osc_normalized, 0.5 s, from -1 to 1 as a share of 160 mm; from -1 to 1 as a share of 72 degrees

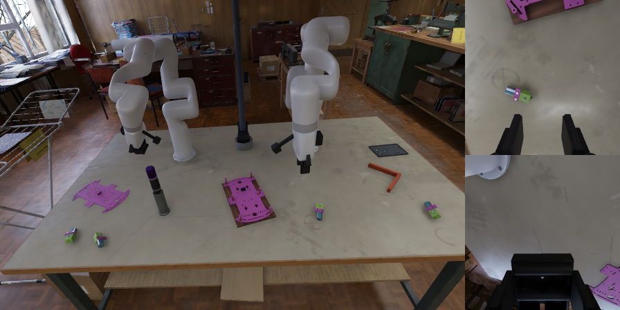R 224 -478 178, -41 -23 -88, 90 -21 -37, 54. L 473 209 208, -5 7 -100, -100 -3 5, 40. Camera 1165 10 724, -83 -6 -55, -2 100 -8

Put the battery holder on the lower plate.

[0.268, 0.631, 0.086, 0.120, 0.133, 0.291, 0.00, 0.162, 0.112, -0.232, 0.012, 0.003, 0.301, 0.10]
